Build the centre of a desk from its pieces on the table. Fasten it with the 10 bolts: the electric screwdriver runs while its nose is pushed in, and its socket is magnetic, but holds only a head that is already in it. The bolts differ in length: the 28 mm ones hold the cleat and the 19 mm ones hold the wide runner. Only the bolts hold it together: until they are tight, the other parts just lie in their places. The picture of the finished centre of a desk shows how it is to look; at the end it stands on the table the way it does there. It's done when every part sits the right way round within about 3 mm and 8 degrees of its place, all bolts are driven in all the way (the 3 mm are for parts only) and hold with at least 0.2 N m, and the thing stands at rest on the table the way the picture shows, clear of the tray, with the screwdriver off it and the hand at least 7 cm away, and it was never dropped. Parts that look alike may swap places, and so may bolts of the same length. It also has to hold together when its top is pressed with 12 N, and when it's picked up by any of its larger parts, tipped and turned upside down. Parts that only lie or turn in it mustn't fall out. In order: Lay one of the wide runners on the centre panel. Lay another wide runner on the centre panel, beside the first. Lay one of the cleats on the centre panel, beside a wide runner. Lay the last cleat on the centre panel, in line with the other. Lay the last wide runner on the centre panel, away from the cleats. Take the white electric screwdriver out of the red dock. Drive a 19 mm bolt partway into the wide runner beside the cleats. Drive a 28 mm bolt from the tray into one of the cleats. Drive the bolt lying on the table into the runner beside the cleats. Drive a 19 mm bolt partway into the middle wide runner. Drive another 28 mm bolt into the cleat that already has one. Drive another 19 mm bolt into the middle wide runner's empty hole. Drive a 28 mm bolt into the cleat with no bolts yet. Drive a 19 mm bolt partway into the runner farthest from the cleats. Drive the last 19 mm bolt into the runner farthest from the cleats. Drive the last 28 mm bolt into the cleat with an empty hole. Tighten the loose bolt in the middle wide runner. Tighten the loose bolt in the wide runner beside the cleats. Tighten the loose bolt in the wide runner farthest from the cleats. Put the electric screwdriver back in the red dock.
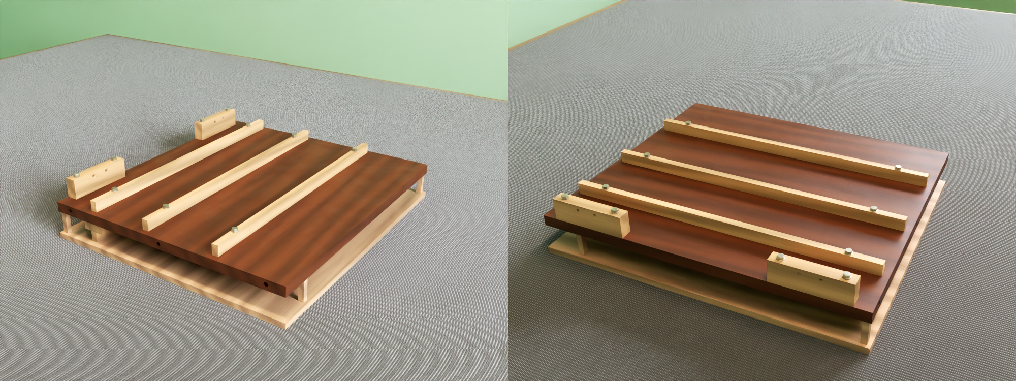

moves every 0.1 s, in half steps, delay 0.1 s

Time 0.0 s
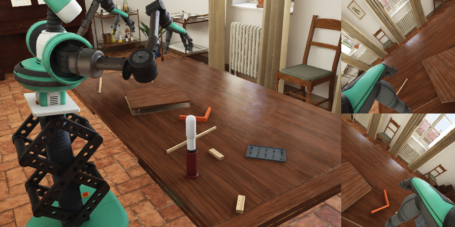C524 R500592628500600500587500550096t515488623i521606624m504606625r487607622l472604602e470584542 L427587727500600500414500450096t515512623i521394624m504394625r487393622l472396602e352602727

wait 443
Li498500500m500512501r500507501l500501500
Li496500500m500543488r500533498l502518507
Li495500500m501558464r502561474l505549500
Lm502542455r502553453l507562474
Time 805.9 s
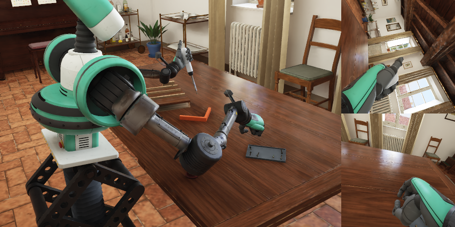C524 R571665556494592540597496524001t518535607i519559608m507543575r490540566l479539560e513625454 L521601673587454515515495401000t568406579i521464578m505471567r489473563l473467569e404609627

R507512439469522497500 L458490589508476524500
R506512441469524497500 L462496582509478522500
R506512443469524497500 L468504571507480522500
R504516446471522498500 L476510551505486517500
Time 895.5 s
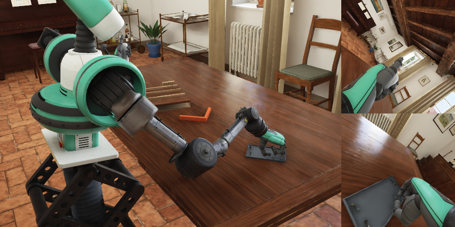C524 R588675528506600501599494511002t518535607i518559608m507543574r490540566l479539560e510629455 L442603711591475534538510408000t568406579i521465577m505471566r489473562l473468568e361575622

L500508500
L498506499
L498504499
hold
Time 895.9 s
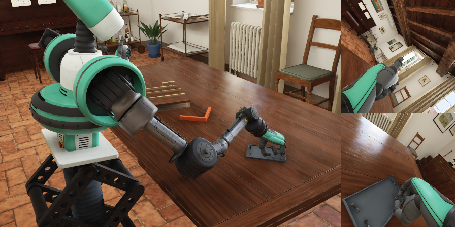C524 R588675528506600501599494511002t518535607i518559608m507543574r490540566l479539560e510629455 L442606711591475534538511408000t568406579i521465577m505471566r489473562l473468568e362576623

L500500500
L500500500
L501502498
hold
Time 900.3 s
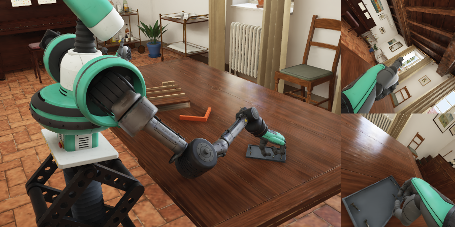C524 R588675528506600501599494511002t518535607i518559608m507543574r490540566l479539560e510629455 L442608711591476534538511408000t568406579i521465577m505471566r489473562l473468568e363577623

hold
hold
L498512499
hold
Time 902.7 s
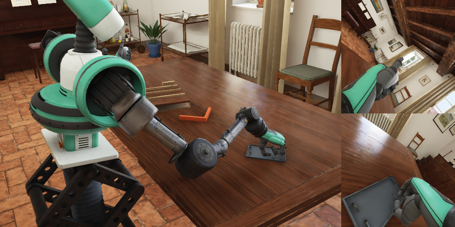C524 R588675528506600501599494511002t518535607i518559608m507543574r490540566l479539560e510629455 L442609711591476534538511408000t568406579i521465577m505471566r489473562l473468568e363578623

hold
hold
hold
hold
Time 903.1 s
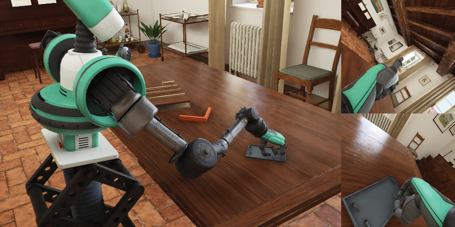C524 R588675528506600501599494511002t518535607i518559608m507543574r490540566l479539560e510629455 L442609711591476534538511408000t568406579i521465577m505471566r489473562l473468568e363578623

L500514500
hold
hold
hold
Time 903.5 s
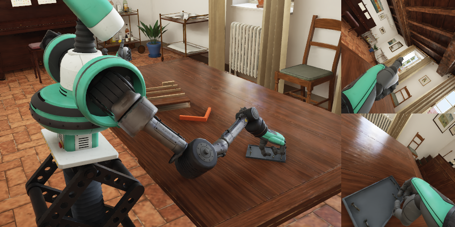C524 R588675528506600501599494511002t518535607i518559608m507543574r490540566l479539560e510629455 L442609711591476534538511408000t568406579i521465577m505471566r489473562l473468568e363578623

hold
hold
hold
L498514499
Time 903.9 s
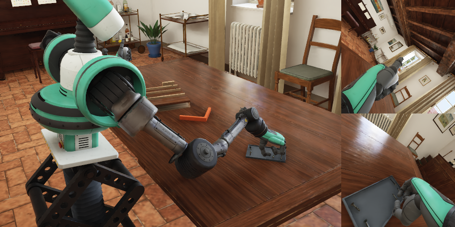C524 R588675528506600501599494511002t518535607i518559608m507543574r490540566l479539560e510629455 L442609711591476534538511408000t568406579i521465577m505471566r489473562l473468568e363578623

hold
hold
hold
hold
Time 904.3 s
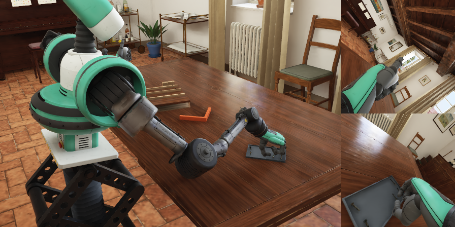C524 R588675528506600501599494511002t518535607i518559608m507543574r490540566l479539560e510629455 L442609711591476534538511408000t568406579i521465577m505471566r489473562l473468568e363578623

hold
hold
L499514502
hold
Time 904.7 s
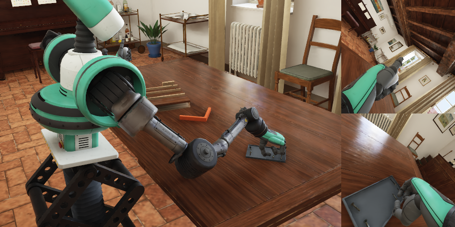C524 R588675528506600501599494511002t518535607i518559608m507543574r490540566l479539560e510629455 L442609711591476534538511408000t568406579i521465577m505471566r489473562l473468568e363578623

hold
hold
hold
L498512499
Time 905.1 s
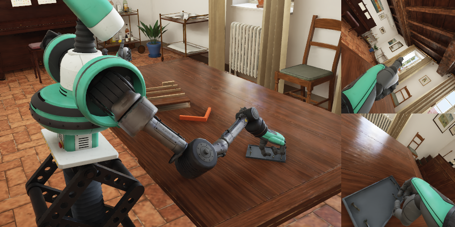C524 R588675528506600501599494511002t518535607i518559608m507543574r490540566l479539560e510629455 L442609711591476534538511408000t568406579i521465577m505471566r489473562l473468568e363578623

L498512499500502500500
L498514499
hold
Li500501494m500498493
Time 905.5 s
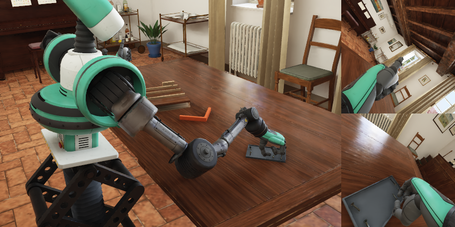C524 R588675528506600501599494511002t518535607i518559608m507543574r490540566l479539560e510629455 L442609711591476534537511408000t569406579i521464578m505471567r489473563l473467569e363578624

hold
hold
hold
hold
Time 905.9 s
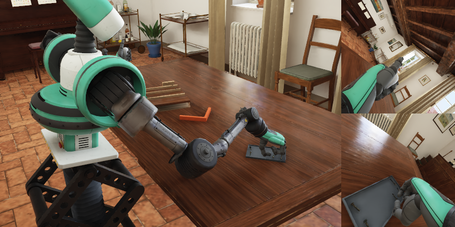C524 R588675528506600501599494511002t518535607i518559608m507543574r490540566l479539560e510629455 L442609711591476534537511408000t569406579i521465577m505471566r489473563l473468568e363578624

hold
hold
hold
hold
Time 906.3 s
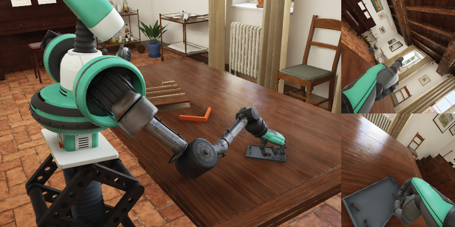C524 R588675528506600501599494511002t518535607i518559608m507543574r490540566l479539560e510629455 L442609711591476534537511408000t569406579i521465577m505471566r489473563l473468568e363578624

hold
hold
hold
hold
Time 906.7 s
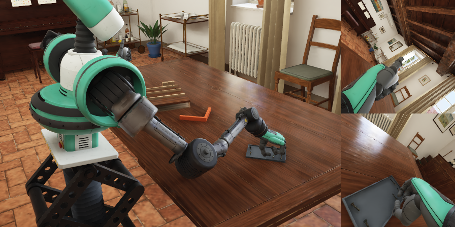C524 R588675528506600501599494511002t518535607i518559608m507543574r490540566l479539560e510629455 L442609711591476534537511408000t569406579i521465577m505471566r489473563l473468568e363578624

R502502505
R506504508
R506506508
R506506508
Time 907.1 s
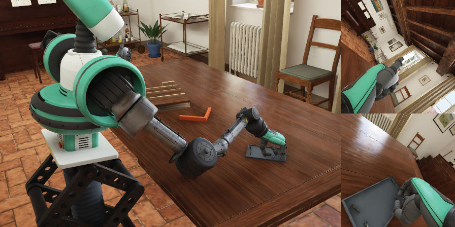C524 R588675528505600501599494511002t518535607i518559608m507543574r490540566l479539560e510629456 L442609711591476534537511408000t569406579i521465577m505471566r489473563l473468568e363578624

R504508506
R504510501
R502510501
R499510502
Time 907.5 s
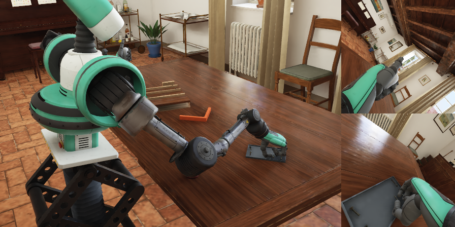C524 R589677529506600501599494511002t518535607i518559608m507543574r490540566l479539560e511629458 L442609711591476534537511408000t569406579i521465577m505471566r489473563l473468568e363578624

R499508502
hold
R499500502
hold
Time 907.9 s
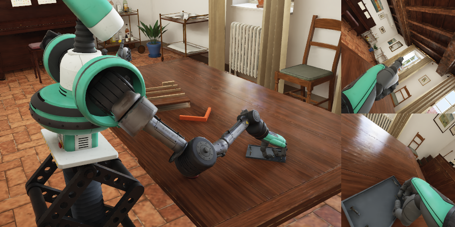C524 R589678529506600501599494511001t518535606i518559608m507543574r490540566l479539560e510629458 L442609711591476534537511408000t569406579i521465577m505471566r489473563l473468568e363578624

Rt500499501
hold
hold
hold
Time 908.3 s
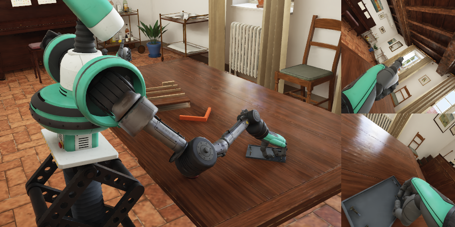C524 R589678529506600501599494511001t518535606i518559608m507543574r490540566l479539560e510629458 L442609711591476534537511408000t569406579i521465577m505471566r489473563l474468568e363578623

hold
Rt500498500
hold
hold
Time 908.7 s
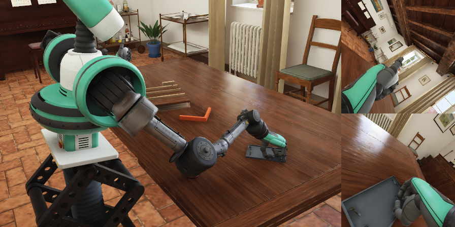C524 R589678529506600501599494511002t518535606i518559608m507543574r490540566l479539560e510629458 L442609711591476534537511408000t569406579i521465577m505471566r489473563l473468568e363578624

Rt500499501
hold
hold
R500502500
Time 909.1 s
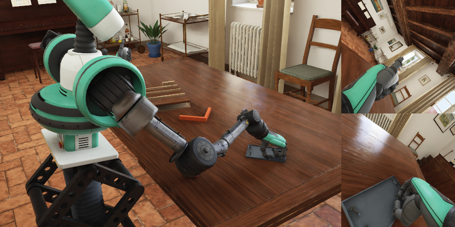C524 R589678529506600501599494511002t518534606i518559608m507543574r490540566l479539560e510629458 L442609711591476534537511408000t569406579i521465577m505471566r489473563l473468568e363578623

R500504500
hold
R499506502t500500501i500499500
Rt500501500i500498499
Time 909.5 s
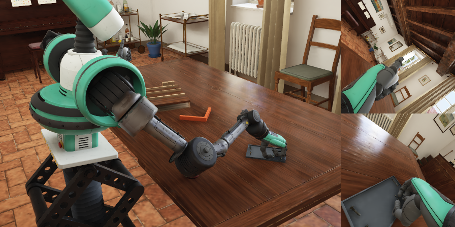C524 R589678529506600501599494511002t518534606i518559608m507543574r490540566l479539560e510629458 L442609711591476534537511408000t569406579i521465577m505471566r489473563l473468568e363578624

Rt501507497i502493497m500500498r500500498l500500498
R500508500t501513494i502488494m500500497r500500497l500500497
Rt501513493i502488493m500500497l501500497
Rt501507497i501493497m500500497r500500497l501501497
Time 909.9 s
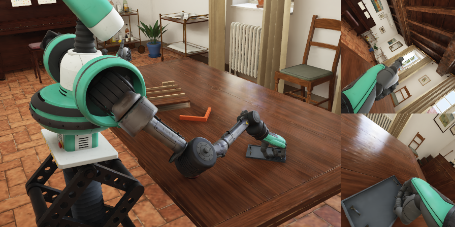C524 R589679529506600501599494511000t518540604i519553605m507543572r490540564l479539557e510629458 L442609711591476534537511408000t569406579i521465577m505471566r489473563l473468568e363578624

Rt501506498i501495498m500500497r500500497
R499506502t501506497i500494497m500500497r500500497l500500498
Rt501504498i501495498m500500497r500500497l500500498
Rt500501500i500498499m500500497
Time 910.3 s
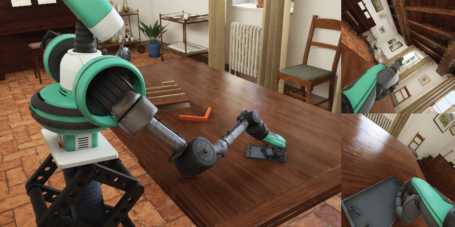C524 R589678529506600501599494511000t518541604i519554606m507544568r490540561l479540554e510629458 L442609711591476534537511408000t569406579i521465577m505471566r489473563l473468568e363578624

Rt500498501i500501500m500501498r499501499l500501499
Rm500500501r499501500l500501501
Rt500501501i500499501m500500502r500501502l500500502
Rm500500503
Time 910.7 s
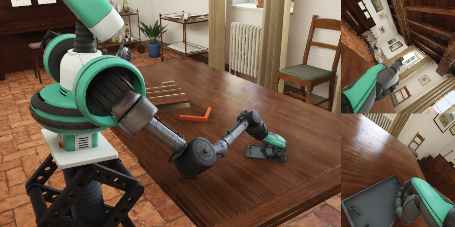C524 R589679529506600501599494511000t518540604i519554605m507544567r490541559l479541554e510629458 L442609711591476534537511408000t569406579i521465577m505471566r489473563l473468568e363578624

Rr500500502l500499502
R500508500i500498500
Rm500500501
hold
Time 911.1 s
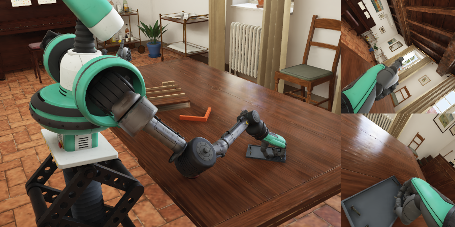C524 R589678529506600501599494511000t518540605i519554606m507544569r490541562l478540556e510629458 L442609711591475534537511408000t569406579i521465577m505471566r489473563l473468568e363578624

hold
Re460544535
hold
R498510499t500502499
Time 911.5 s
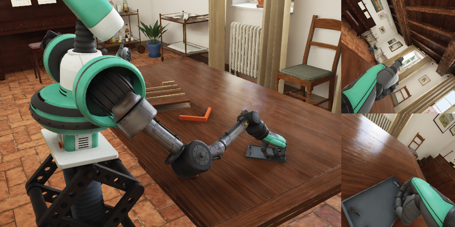C524 R589678529506600502599494511000t518540605i519554606m507544570r490541562l478540556e507632460 L442609711591476534537511408000t569406579i521465577m505471566r489473563l473468568e363578624

Rt500502500
hold
hold
hold
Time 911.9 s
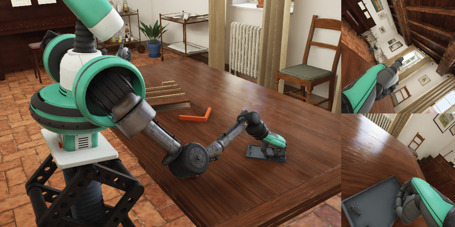C524 R589678529506600501599494511000t518540605i519554606m507544570r490541562l478540556e505635462 L442609711591475534537511408000t569406579i521465577m505471566r489473563l474468568e363578624

hold
hold
hold
hold
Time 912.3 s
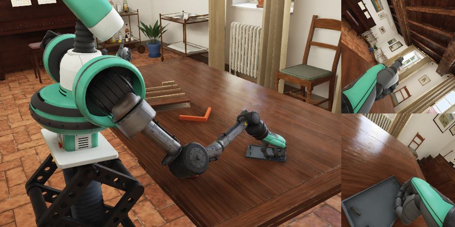C524 R589678529506600501599494511000t518540605i519554606m507544570r490541562l478540556e505635462 L442609711591475534537511408000t569406579i521465577m505471566r489473563l474468568e363578624

hold
hold
hold
R500508500 L500512500
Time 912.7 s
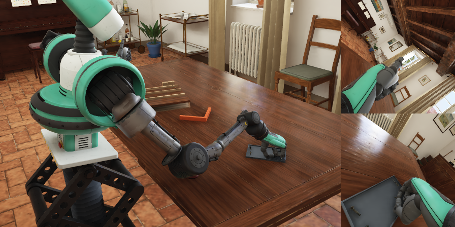C524 R589678529506600501599494511000t518540605i519554606m507544570r490541562l478540556e505635462 L442609711591475534537511408000t569406579i521465577m505471566r489473563l474468568e363578624

R500500500 L500506500
R500492500 L499498502
R500484500i501497499 L500484500
R500478500t501502499i501496498 L498474499
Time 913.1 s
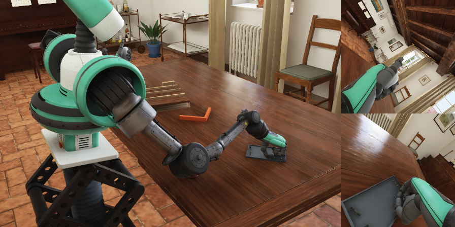C524 R589678529505600501599495511000t518541605i519554607m507544570r490541562l478540556e505635462 L442608711591476534537511408000t569406579i521465577m505471566r489473562l473468568e363578623

R500482500t501503499 L498466499
Rt501504498i501495497 L501468498r500498495l500499496
Rt501505498m500500499r500500499l501500499 L501486496
R500502500t501505497i501494496
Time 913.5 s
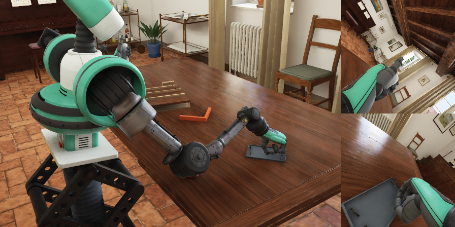C524 R589675529506600501599494511000t518541605i520553607m507544570r490541562l478540556e506634462 L442603711591475534537511408000t569406579i521465577m505471566r489473562l474468568e362575622

Rt501506497 L500498500
Ri501493496m500500499l500501499
Rt501507496r500501499
Rt501508496i501492495m500500499
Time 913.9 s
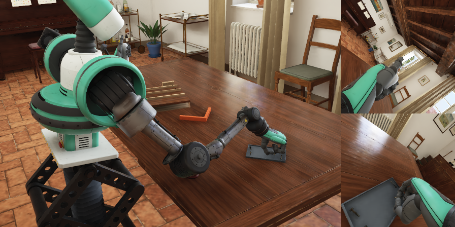C524 R589675529506600501599494511000t518541605i521553607m507544568r490541561l479540555e506634462 L442603711591475534537511408000t569406579i521465577m505471566r489473562l474468568e362575622

Rt501509495i500491494m500500499r500500499l500500499
Rm500500498r500500499
Rt502510494i498491494
Ri500490493r500501499
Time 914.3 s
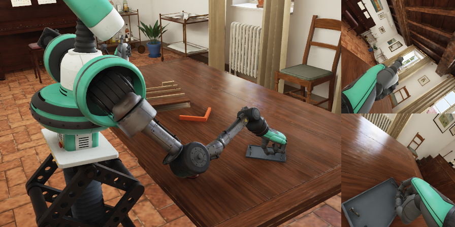C524 R589675529506600501599494511000t517541606i521553607m507544567r490541560l478540554e506634462 L442603711591475534537511408000t569406579i521465577m505471566r489473562l474468568e362575622

Rt503511493r500501499l500501499
Rt503512493i503489492m500500499
Rt503512492i503488492r500500499
Rt503513492m500501499r500500499
Ri503487491m500501499l500500499
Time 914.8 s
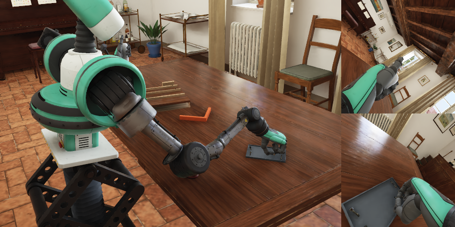C524 R589675529506600501599494511000t518541606i519553607m507544565r490542558l478541553e506634462 L442603711591475534537511408000t569406579i521465577m505471566r489473562l474468568e362575622

Rt502514491r499500499
Ri503486490m500500499r499501499
Rt502515490r500501499
Rm500500499r500501499l501500499
Rr500500499
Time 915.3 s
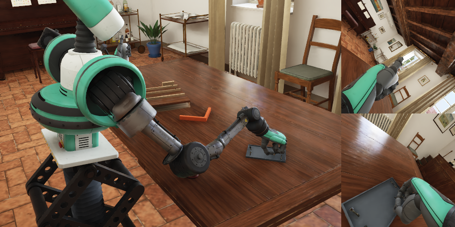C524 R589675529506600501599494511000t518541606i519553608m507545564r490543557l478541552e506634462 L442603711591475534537511408000t569406579i521465577m505471566r489473562l474468568e362575622

Rm500500499r500500499
Ri503485489
hold
Rl500501500
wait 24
R500496500 L503498497
R500492500 L514496490498502499500
R499486504496498499500 L528494480496502499500
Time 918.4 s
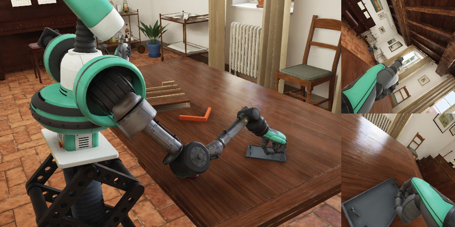C524 R589675529506600501599494511000t518541606i519553607m507545563r490543556l478542551e506634462 L443603711591475534537511408000t569406579i521465577m505471566r489473562l474468568e362575622

R497480509493494495500 L545492469495504496500
R493476519488490492500 L562490458494506494500
R492476527481486489500 L576488448492508493500
R492478535475482487500 L584484443492510493500
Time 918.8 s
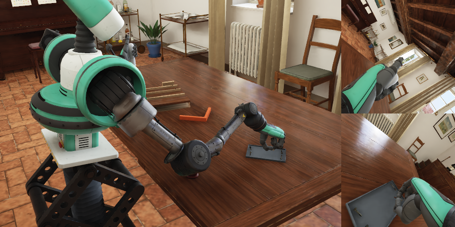C524 R588671532510599494598491517000t518541606i519553607m507545563r490543556l478542551e507633463 L453602704591473531534505406000t569406579i521465577m505471566r489473562l474468568e362576623

R491480537473480486500 L585482441493510491500
R488484538472480484500 L583480440491510490500
R488484538472480484500 L583482440490510492500
R490484539474480484500 L583480440492510493500
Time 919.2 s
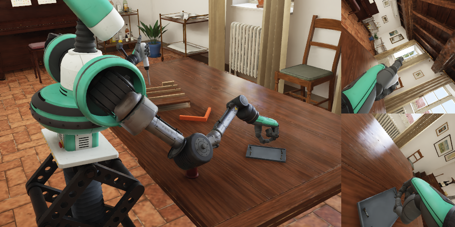C524 R587667540523595477593485533000t518541606i519553607m507545563r490543556l478542551e509631469 L471598691591468527527497404000t569406579i521465577m505471566r489473562l474468568e366581625

R490486541474480484500 L585480441493510491500
R490486541474480484500 L585484441491510490500
R488486538474482484500 L585486441491510490500
R487484536474482484500 L582488442492510493500
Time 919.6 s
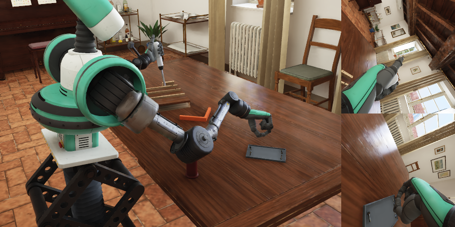C524 R585663548538585463585483549000t518541606i519553607m507545563r490543556l478542551e510629475 L489595679590463523520489403000t568406579i521465577m505471566r489473562l474468568e373589628

R487482536472480484500 L580490443492510493500
R489484536472480484500 L579488445491510490500e562538505
R491484537474480484500 L581486444491510490500
R489486536474480484500 L584482443491510490500
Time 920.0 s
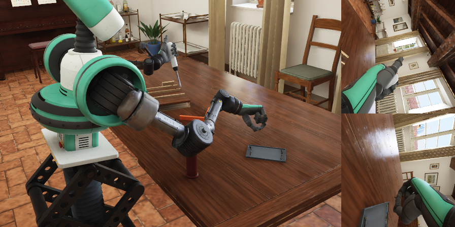C524 R583659555553571454576485564000t518541606i519553607m507545563r490543556l478542551e510627481 L507593667589458519512482402000t568406579i521465577m505471566r489473562l474468568e385599629

R487486536474480484500e505486523 L585486441492510493500
R487486536474480484500 L583486440492510493500
R489486536473480486500 L581486440490510492500e579526488
R487488538473480486500 L580486442491510490500
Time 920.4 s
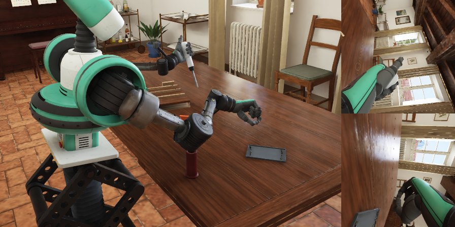C524 R582656563567554450564491576000t518541606i519553607m507545563r490543556l478542551e510624486 L525590655587453515504476403000t568406579i521465577m505471566r489473562l474468568e401607628

R490484535474480484500 L580486442491510490500
R490484535474480484500 L580488442490510492500e580516473
R490484533472480484500 L582486438490510492500
R490486535472480484500 L580484437492510493500
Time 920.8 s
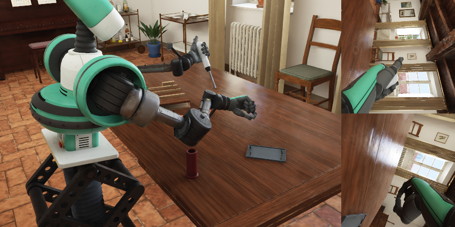C524 R580652571580536451552501586000t518541606i519553607m507545563r490543556l478542551e510622491 L542587643584447512495469405000t568406579i521465577m505471566r489473562l474468568e418612623

R490488533474480484500 L578484441492508493500e579500462
R490486533474480484500 L571484449492508493500
R489488532474480484500 L560486458492508493500
R488488534474480484500 L543490469
